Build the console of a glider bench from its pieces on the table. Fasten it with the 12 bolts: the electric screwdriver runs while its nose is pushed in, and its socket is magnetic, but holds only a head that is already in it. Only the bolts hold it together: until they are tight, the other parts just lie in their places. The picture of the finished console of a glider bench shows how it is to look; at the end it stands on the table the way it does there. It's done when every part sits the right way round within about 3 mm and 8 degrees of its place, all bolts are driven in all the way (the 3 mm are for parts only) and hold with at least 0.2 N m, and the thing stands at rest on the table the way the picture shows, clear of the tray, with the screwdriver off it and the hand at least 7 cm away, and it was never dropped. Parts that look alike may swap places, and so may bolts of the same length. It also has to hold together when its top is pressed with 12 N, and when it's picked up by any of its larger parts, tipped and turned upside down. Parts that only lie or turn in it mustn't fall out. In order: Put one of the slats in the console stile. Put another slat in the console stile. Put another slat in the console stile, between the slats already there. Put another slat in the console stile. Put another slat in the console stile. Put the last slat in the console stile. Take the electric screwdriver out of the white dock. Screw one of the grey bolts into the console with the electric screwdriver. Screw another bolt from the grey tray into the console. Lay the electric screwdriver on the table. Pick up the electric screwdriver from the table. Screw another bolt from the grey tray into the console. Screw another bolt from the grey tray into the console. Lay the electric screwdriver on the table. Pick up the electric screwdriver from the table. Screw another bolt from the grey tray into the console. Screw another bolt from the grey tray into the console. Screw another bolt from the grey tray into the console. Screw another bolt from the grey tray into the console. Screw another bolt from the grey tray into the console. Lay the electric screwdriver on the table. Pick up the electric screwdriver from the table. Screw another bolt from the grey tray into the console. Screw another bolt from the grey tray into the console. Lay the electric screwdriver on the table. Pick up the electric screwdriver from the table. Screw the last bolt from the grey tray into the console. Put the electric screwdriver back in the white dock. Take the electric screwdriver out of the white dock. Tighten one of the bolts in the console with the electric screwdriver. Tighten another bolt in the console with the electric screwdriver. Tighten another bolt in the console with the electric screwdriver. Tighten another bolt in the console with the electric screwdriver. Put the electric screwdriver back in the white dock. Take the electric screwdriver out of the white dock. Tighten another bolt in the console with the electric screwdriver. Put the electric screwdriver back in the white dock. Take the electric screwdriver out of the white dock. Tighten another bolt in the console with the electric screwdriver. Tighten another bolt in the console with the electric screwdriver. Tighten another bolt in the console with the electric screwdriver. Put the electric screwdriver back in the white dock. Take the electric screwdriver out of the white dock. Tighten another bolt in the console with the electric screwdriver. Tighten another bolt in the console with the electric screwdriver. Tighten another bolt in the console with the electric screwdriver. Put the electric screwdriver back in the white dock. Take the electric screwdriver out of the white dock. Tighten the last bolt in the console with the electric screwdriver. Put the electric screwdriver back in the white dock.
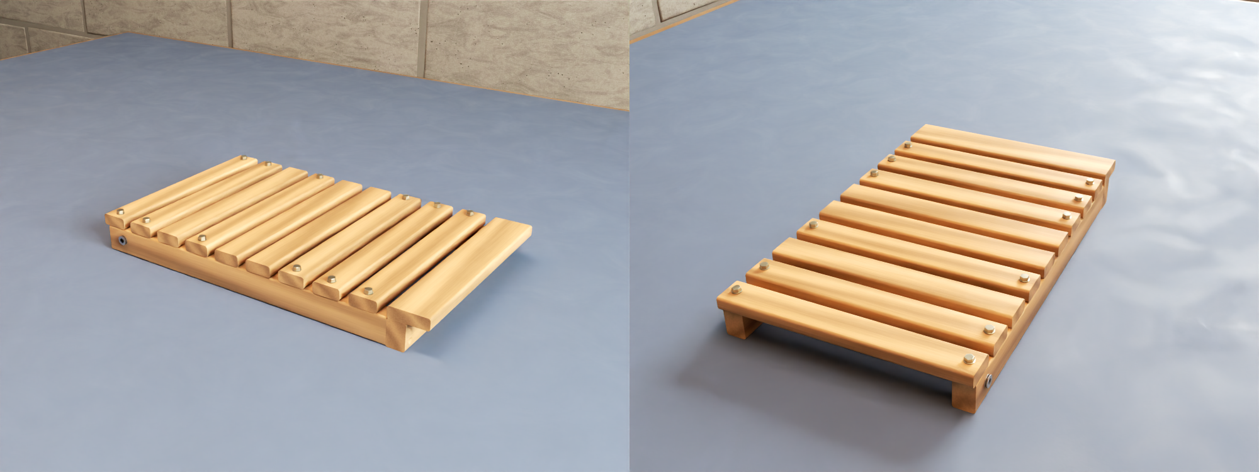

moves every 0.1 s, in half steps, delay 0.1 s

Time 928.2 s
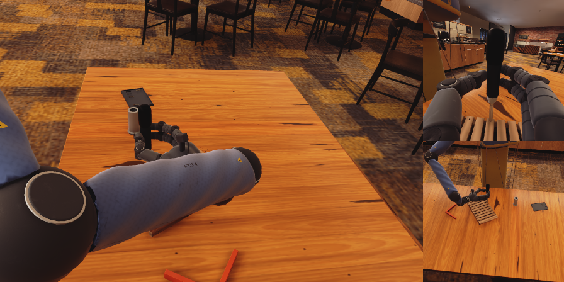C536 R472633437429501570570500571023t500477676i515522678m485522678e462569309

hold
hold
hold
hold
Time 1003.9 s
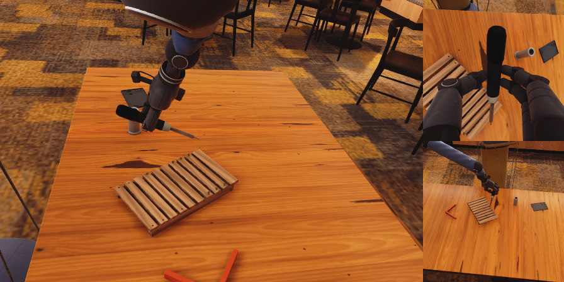C536 R471629451466588531511470595023t500478677i515523678m485523678e494507327

R516478471510512518500
R516478471508510518500
R516478471508510518500
R516480471509510520500
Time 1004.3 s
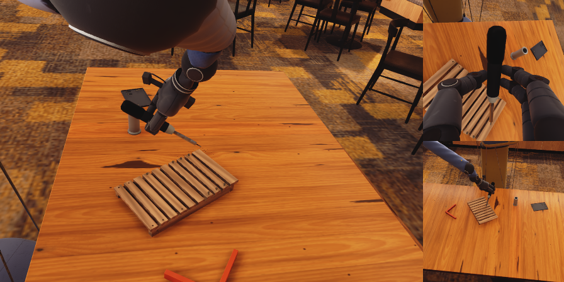C536 R476624444456580541525466591023t500478677i515523678m485523678e486508312

R516482471509510520500
R516484471509510520500e480500469
R516488471506510519500
R516494471506510519500
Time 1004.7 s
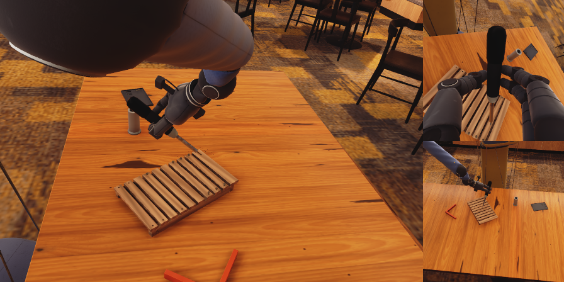C536 R480621437448569549537466587023t500478677i515523678m485523678e482508305

R516500471507510521500
R514502472507508521500
R517504473506508519500
R516502471507508521500
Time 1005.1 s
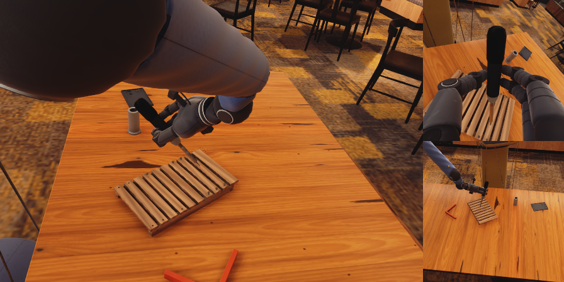C536 R484622431441558556548468582023t500478677i515523678m485523678e479511302

R514498472507508521500
R514494472507506521500
R515490474507506521500
R514490472505506522500
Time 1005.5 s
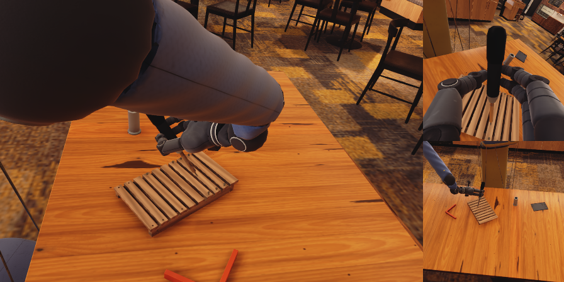C536 R487621425436545562557473578023t500478677i515523678m485523678e477514300

R514490472505506522500
R514488472505506522500
R514488472505504522500
R515488474505504522500
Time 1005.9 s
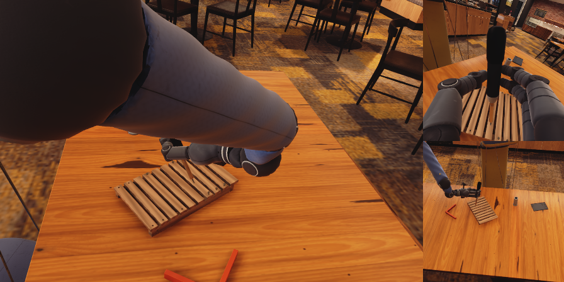C536 R491619419433533566563479575023t500478677i515523678m485523678e477515299

R515492474505504522500
R514492472505502522500
R514492472505502522500
R513496475506502524500e515514520
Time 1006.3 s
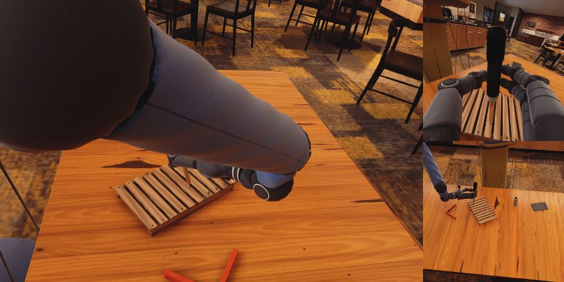C536 R495617413430519569568487573023t500478677i515523678m485523678e477518301

R512502473506502524500
R512512473505500522500
R511524476504500520500
R507532486502500514500
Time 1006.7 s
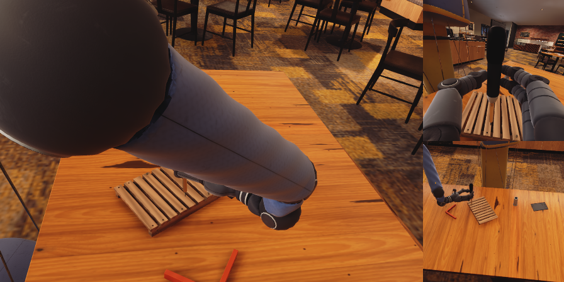C536 R498619407429505570570497571023t500478677i515523678m485523678e480522305

R499530494501500508500
R496518500
hold
hold
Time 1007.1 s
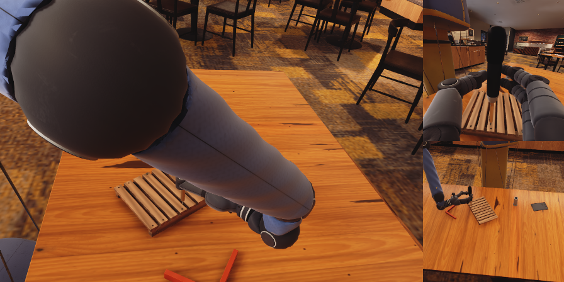C536 R499625405429500570570500571023t500478677i515523678m485523678e482527310

hold
hold
hold
hold
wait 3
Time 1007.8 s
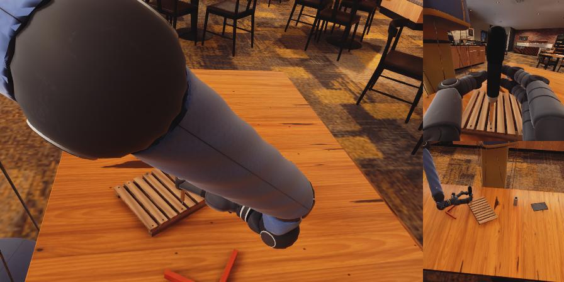C536 R499625405429500570570500571023t500478677i515523678m485523678e482527310

hold
hold
hold
hold
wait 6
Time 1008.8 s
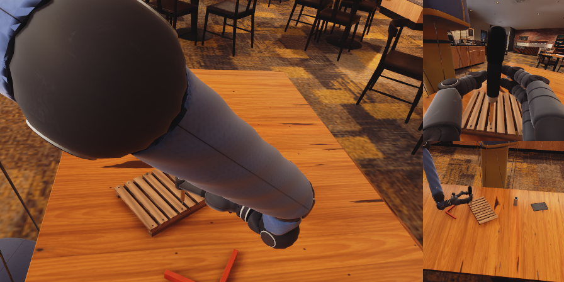C536 R499625405429500570570500571023t500478677i515523678m485523678e482527310

hold
hold
hold
hold
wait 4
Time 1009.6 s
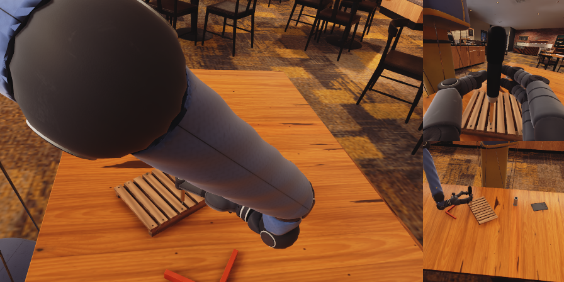C536 R499625405429500570570500571023t500478677i515523678m485523678e482527310

hold
hold
hold
hold
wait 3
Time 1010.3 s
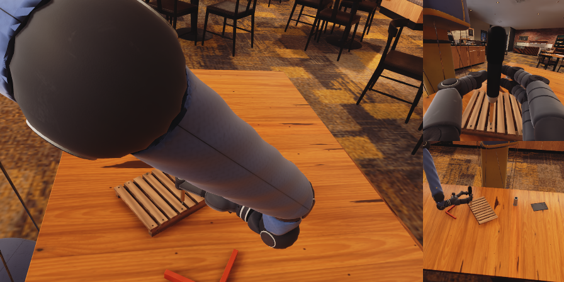C536 R499625405429500570570500571023t500478677i515523678m485523678e482527310

R498498501
R499504503
R499508503
R499510503
R496508502
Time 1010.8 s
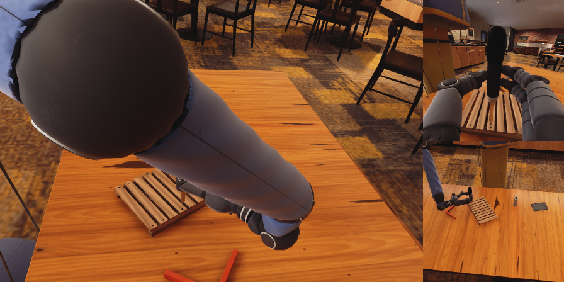C536 R500627405429500570570500571023t500478677i515523678m485523678e483528312

hold
R496496502
hold
hold
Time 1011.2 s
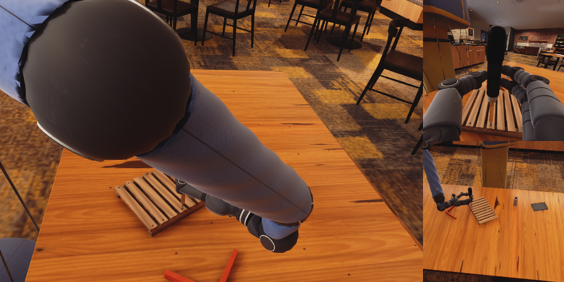C536 R500628405429500570570500571023t500478677i515523678m485523678e483529312

hold
hold
R496498502
R496502502
R496504502
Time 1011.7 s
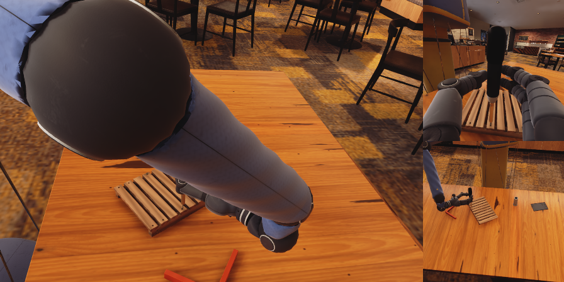C536 R500629405429500570570500571023t500478677i515523678m485523678e483529312

R498502501
R498500501
hold
R496496500
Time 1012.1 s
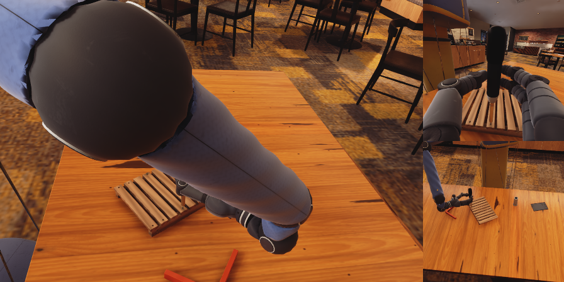C536 R500630405429500570570500571023t500478677i515523678m485523678e483530313

hold
hold
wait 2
R496500502
R496506502
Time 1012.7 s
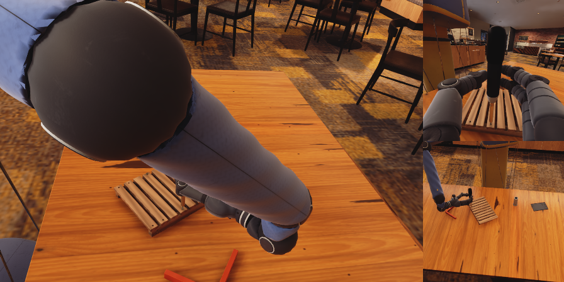C536 R500630405429500570570500571023t500478677i515523678m485523678e483529313

R496506502
R496504500
R496502500
hold
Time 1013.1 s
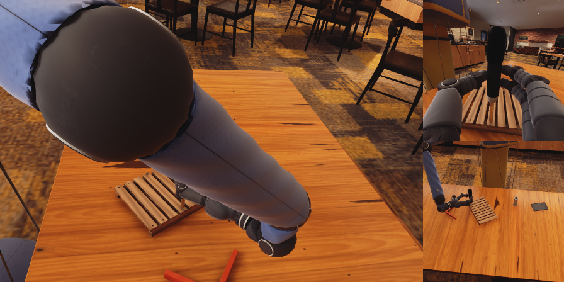C536 R500632405429500570570500571023t500478677i515523678m485523678e484531314

R496496502
hold
hold
hold
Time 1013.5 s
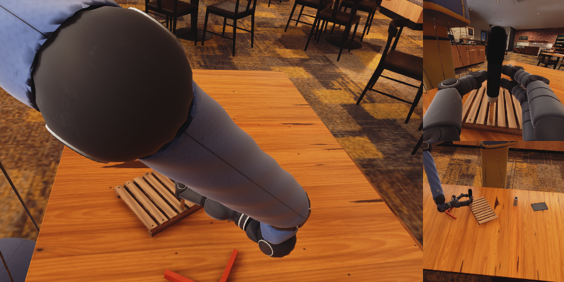C536 R499632405429500570570500571023t500478677i515523678m485523678e484531314

R499496503
R502496504
R504496505
hold
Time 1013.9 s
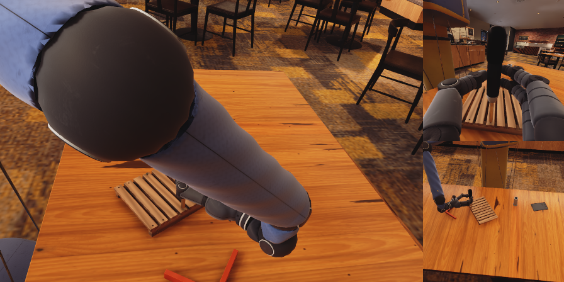C536 R500632405429500570570500571023t500478677i515523678m485523678e484531315

R496496500
R487496495
R483496492
R489496494
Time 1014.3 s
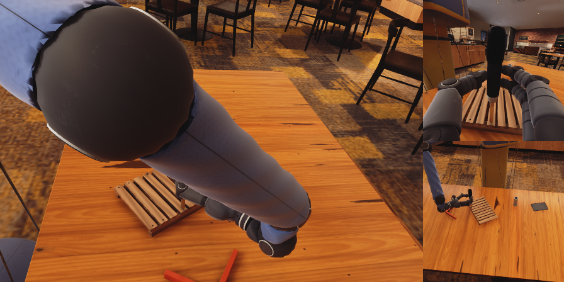C536 R499632405429500570570500571023t500478677i515523678m485523678e484531314

R498496501
R507496510
R508496514
R504496509
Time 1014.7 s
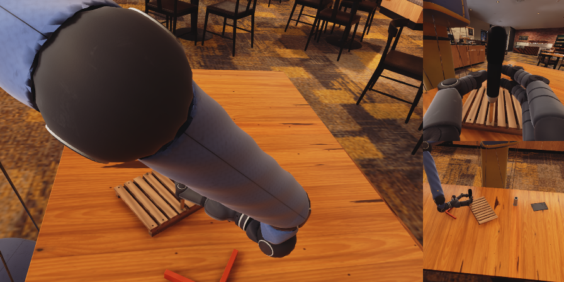C536 R500632406429500570570500571023t500478677i515523678m485523678e484531315

R496496500
R486496493
R483496490
hold
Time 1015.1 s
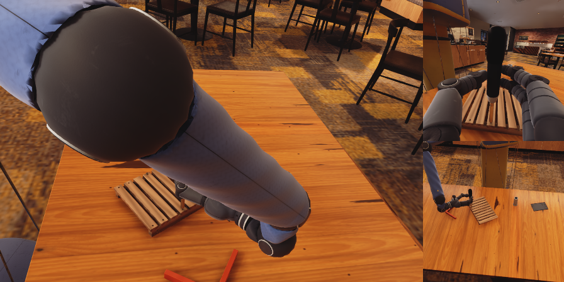C536 R499632405429500570570500571023t500478677i515523678m485523678e483531313

R498496501
R507496510
R508496514
R504496509
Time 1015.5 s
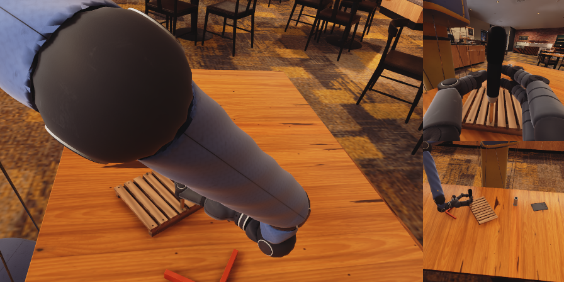C536 R500632406429500570570500571023t500478677i515523678m485523678e484531315

R496496502
R486496493
R483496490
R489496494
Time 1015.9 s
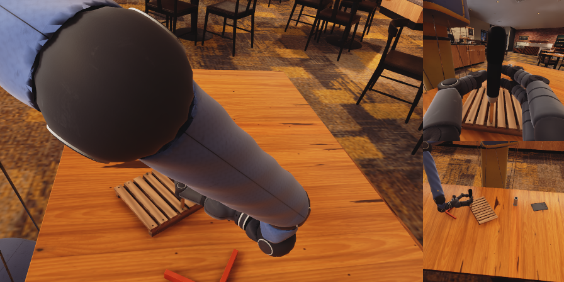C536 R498632405429500570570500571023t500478677i515523678m485523678e483531313

hold
R503496503
R507496506
hold
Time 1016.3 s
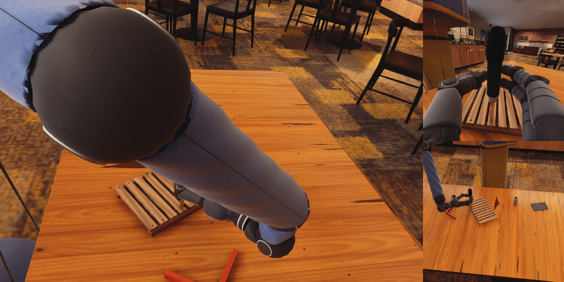C536 R500632405429500570570500571023t500478677i515523678m485523678e484531314

hold
hold
hold
Re516510532
hold
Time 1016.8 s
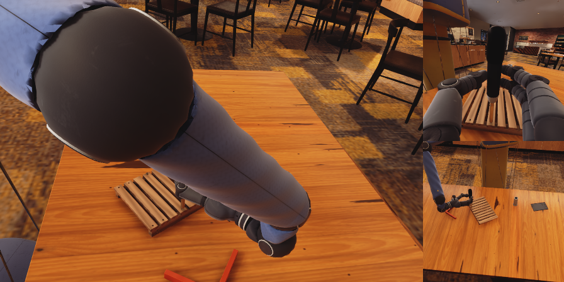C536 R500632405429500570570500571023t500478677i515523678m485523678e484531314

R497500503
R496502500
R496506502500500500500
R496508502
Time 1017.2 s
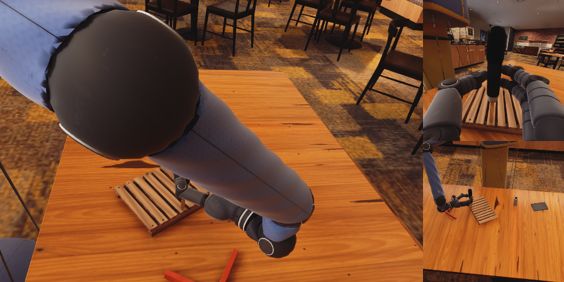C536 R500632405429500570570500571023t500478677i515523678m485523678e485532317

hold
hold
R496502500t500522491
hold
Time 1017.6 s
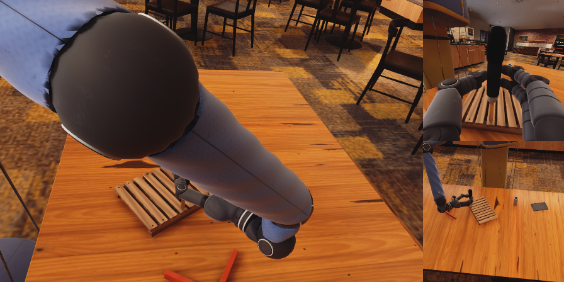C536 R500633405429500570570500571023t500478677i515523678m485523678e485533318

hold
hold
hold
hold
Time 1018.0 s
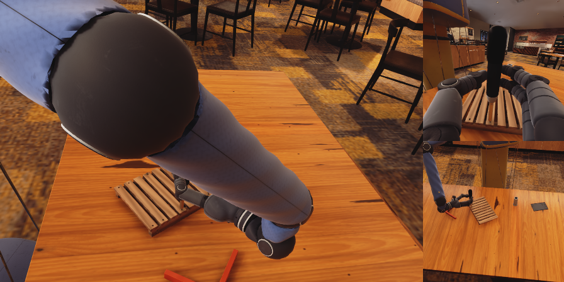C536 R500633405429500570570500571023t500478677i515523678m485523677e485533318

hold
hold
hold
hold
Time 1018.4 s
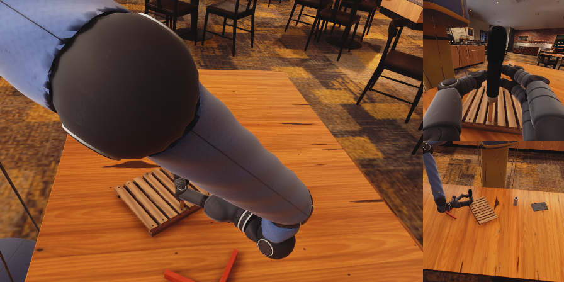C536 R500633405429500570570500571023t500478677i515523678m485523677e485533318

hold
hold
hold
hold
